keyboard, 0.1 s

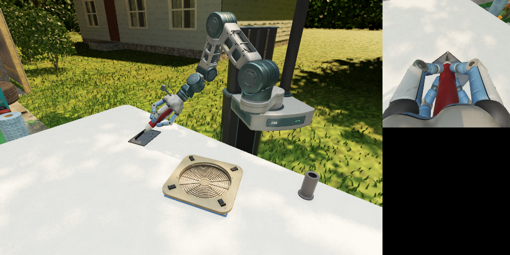R -171 428 886, -74 62 -28, 14 54 83, 27, tips 0 -21 156, 24 0 156, 0 26 156, -23 0 157. Base. Camera 523, 0 47 88, 100 0 0

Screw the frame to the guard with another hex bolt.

> d3 f5 w2 k1 j2 x15
